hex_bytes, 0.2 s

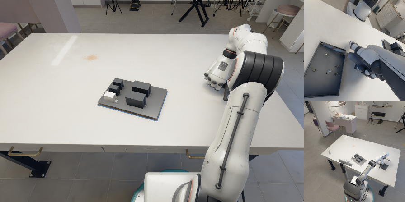R 359 607 593, 5 98 17, -59 17 -79, 0, tips 93 135 113, 30 45 98, 7 46 82, -17 47 79, -41 59 64. Base. Head 0 50. Camera 592, 0 77 64, 100 0 0

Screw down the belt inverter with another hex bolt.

7E77E67C6800800800FFF800800800800800800800800800800800800800800800800800800800800
